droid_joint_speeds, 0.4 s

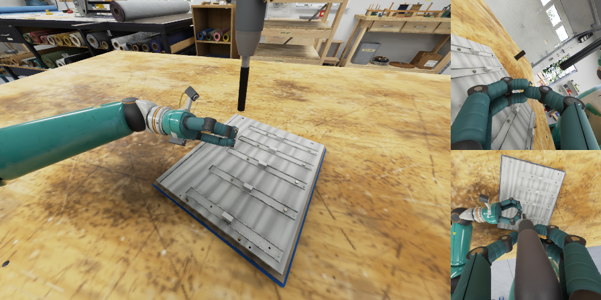R joints 113 28 -78 89 -74 91 0, 397 54 291, -1 -5 -100, -9 -99 5, 21, tips 0 -18 143, 12 21 145, -12 18 146. L joints 26 33 -27 80 -51 69 -137, 405 57 94, -5 -100 -1, -63 2 77, 0, tips 0 6 128, 12 -4 130, -12 -5 130. Torso joints 481. Base. Head 15 45. Camera 187 21 277, 68 18 -71, 26 -97 0

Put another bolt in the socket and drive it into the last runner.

[0.00, 0.00, 0.00, 0.00, 0.00, 0.00, 0.00, 0.96, 0.000, 0.000, 0.000, 0.000, 0.000, 0.000, 0.000, 0.000, 0.000, 0.01, -0.03, -0.02, 0.02, -0.03, -0.04, 0.00, 1.00, 0.000, 0.000, 0.000, 0.000, 0.000, 0.000, 0.000, 0.000, 0.000, 0.000, 0.000, 0.000, 0.000, 0.00, 0.00]
